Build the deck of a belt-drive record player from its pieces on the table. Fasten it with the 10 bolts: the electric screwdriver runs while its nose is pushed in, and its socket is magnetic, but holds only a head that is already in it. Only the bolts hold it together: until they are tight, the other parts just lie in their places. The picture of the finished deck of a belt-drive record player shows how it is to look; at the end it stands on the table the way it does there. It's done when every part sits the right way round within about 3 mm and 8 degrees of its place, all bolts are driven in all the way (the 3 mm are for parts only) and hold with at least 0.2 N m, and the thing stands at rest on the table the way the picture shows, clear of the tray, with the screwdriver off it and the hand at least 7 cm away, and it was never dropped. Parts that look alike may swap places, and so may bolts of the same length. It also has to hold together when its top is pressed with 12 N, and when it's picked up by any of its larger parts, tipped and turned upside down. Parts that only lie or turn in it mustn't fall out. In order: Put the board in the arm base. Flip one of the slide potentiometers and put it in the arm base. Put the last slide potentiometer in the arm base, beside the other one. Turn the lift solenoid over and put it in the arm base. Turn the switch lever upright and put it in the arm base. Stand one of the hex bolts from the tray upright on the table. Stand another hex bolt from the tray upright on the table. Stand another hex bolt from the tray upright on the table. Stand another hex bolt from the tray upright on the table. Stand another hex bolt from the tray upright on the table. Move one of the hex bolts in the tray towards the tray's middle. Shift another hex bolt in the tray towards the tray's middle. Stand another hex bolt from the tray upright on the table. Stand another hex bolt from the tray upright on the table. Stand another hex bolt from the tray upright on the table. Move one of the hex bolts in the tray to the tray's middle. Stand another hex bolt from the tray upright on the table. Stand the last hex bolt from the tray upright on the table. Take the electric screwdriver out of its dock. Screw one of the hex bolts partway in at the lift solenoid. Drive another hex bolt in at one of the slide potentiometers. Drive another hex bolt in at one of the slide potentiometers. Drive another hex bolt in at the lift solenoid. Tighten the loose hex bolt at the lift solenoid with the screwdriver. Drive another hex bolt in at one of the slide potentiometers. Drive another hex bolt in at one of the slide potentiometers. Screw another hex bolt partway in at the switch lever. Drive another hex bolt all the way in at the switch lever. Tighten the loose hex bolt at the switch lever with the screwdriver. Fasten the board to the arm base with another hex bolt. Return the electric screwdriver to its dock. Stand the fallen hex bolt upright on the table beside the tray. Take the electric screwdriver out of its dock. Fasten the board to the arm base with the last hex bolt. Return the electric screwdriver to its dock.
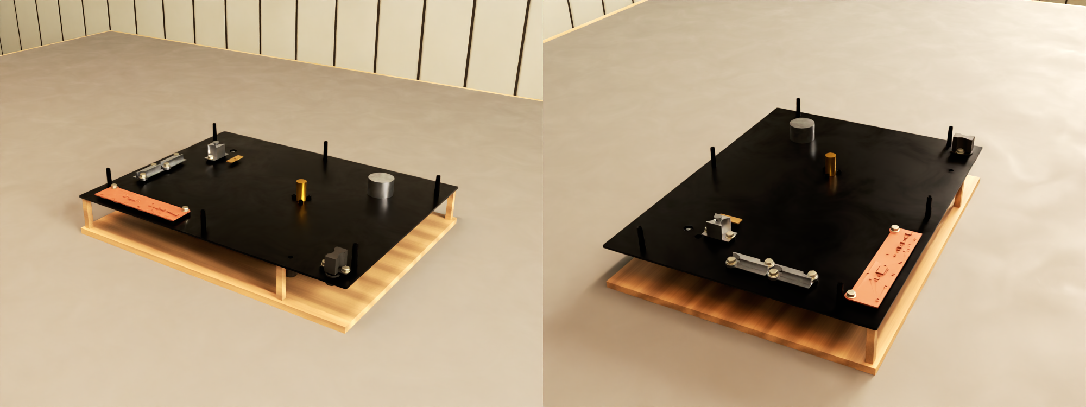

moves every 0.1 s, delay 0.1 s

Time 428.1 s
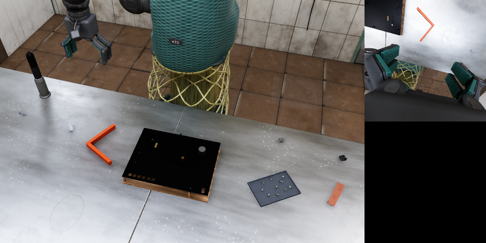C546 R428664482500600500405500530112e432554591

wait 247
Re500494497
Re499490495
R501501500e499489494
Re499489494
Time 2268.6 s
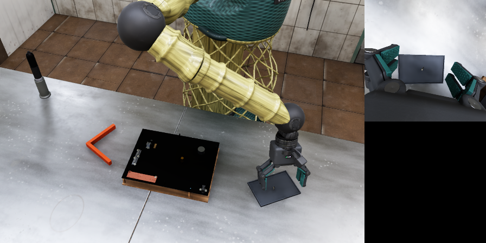C546 R580729404503594466400500492112e479608436

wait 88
R500497501499502500500
R500491501499505499500
R500487501498508498495
R500487502497512498500
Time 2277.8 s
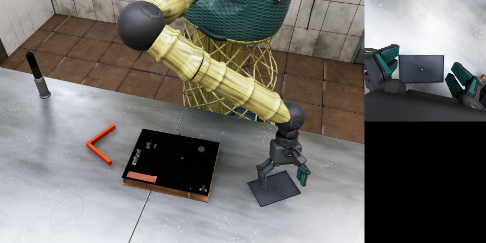C546 R580728404503594465400501495112e478608437

R500490503496516497494
R500492502496517496500
R500494502496517495496
R500495502495517494500
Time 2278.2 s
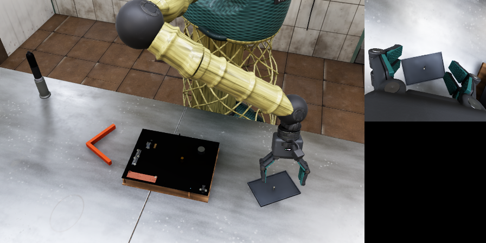C546 R580723404499592460402506516103e478608437

R500496503495517494497e499508499
R500497503495517494500
R500497502495517494497
R501498502494516493500
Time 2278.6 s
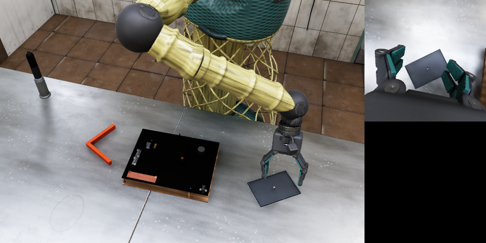C546 R580721405496589455410516540094e478610437

R501498503494516493496
R500499503494516492500
R500498502494515492497
R500498502494515492500
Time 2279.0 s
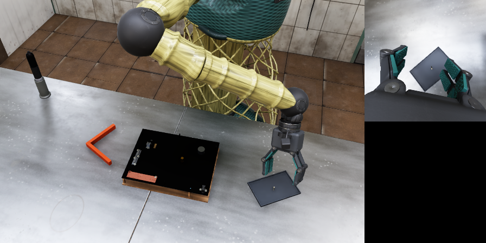C546 R580721406494586449425530559087e478613436

R500499503494515491496e499511500
R500500503494515491500
R500500502494515491496
R501500502494515491500
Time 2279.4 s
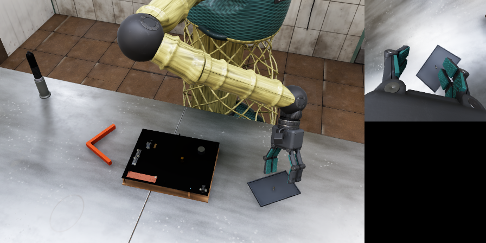C546 R579720407492582443444544570079e478617436

R501500502493514490496
R500500502493514490500
R499500502494514489497
R500500502494513489500
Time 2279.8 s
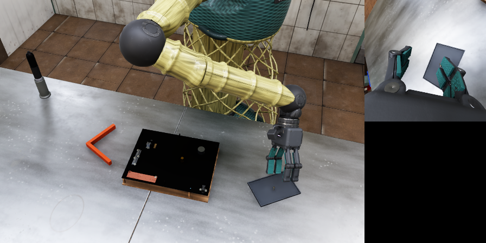C546 R579720408491577437468558575071e479620435

R500500502493513489496
R501501503493513489500e501513500
R501502503494513489496
R500501502494513488500
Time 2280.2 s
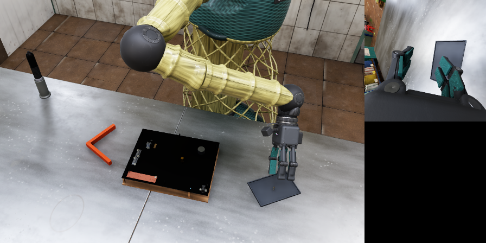C546 R579721409490572432493568573064e479624435

R500499501493513488496
R500501502493513488500
R501501503494512488496
R500502503494512488500
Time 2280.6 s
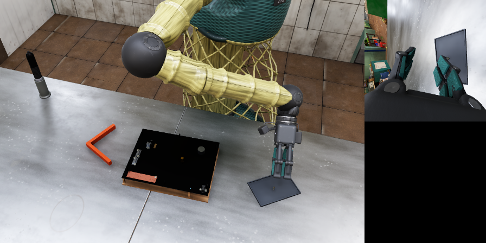C546 R579721409489568427520573565056e479629435

R500502502493512487496
R500502502493512487500
R500502502493511487496
R500502503493511487500
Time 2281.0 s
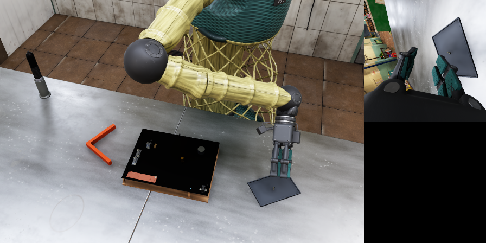C546 R579722410488563423545573552048e480634435

R500502503494511487500e501515502
R500503502494511487500
R500503502493511487500
R501503503493510486500
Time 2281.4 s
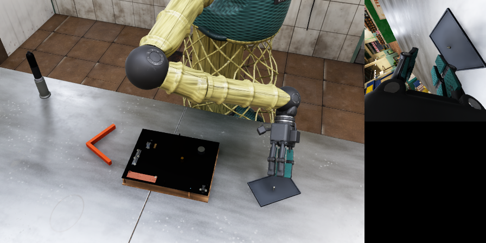C546 R579723411486558420566566536045e480639436

R501503502493510486503
R500503502493510486503
R500504502493510486496
R501504502493510486500
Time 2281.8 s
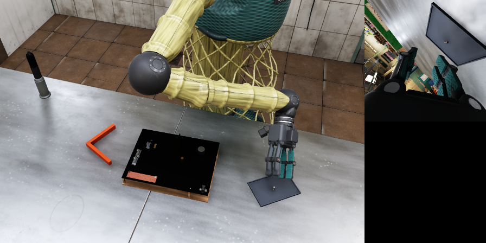C546 R579725412485552416583553518047e481645436

R500505503493510486500
R500505502493510486500
R500505502493509486500
R500506502493509486500
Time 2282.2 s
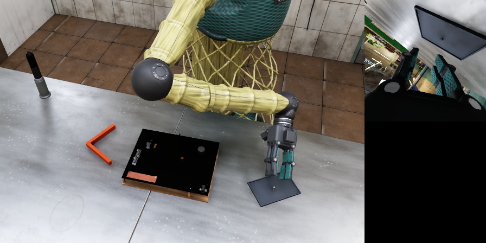C546 R579727413483547413594535500042e483650436

R500506502493509486500
R500507502493508486500
R500507502493507487500
R500507502495506490500
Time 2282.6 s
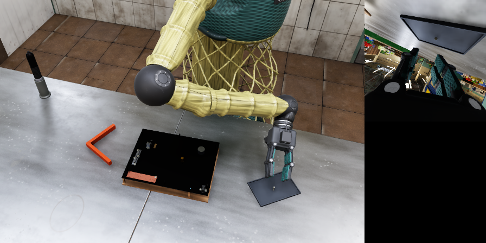C546 R579729413481542411598514485042e484656437

R500508501497504493500
R501508501497503496500
R501507501498502497500
hold
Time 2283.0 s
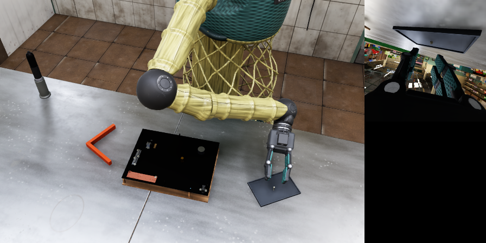C546 R579733414479539410597501478042e485661438

hold
hold
hold
hold
hold
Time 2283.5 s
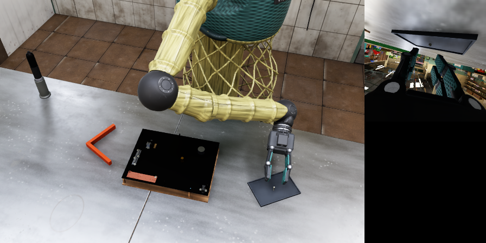C546 R579734414479539410597500477042e486661438

R500500501
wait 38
R500500499499500500472
R500502498497499501500
R500504498495498501500
R500505498495498501500
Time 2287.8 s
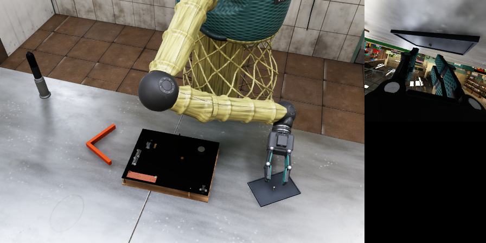C546 R579735413479536409598500478042e486662438

R500504498496498501500
R500504498496499501500
R499504498497499501500e500506501
R500504498498499501500
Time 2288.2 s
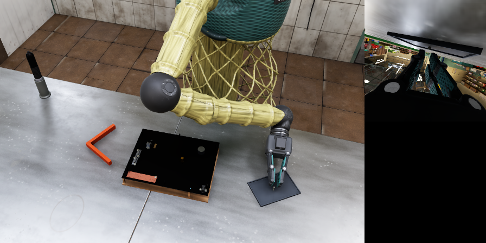C546 R579736412481530406598500480014e487663438

R500503499
R500503500
R500503501
R500502501
